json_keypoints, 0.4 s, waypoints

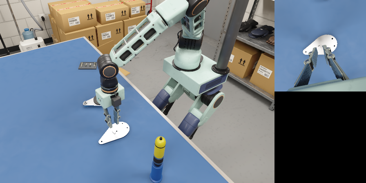R 520 89 74, 0 0 -100, -100 -9 0, 22. Camera 769 655 752, -42 -64 -64, -84 54 1
{"arm": {"points": [520.4, 89.8, 193.8, 541.1, 91.1, 73.8, 499.3, 87.3, 73.9]}}

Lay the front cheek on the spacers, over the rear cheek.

{"arm": {"points": [525.0, 98.6, 170.0, 545.4, 101.8, 50.0, 504.2, 94.4, 50.1]}}
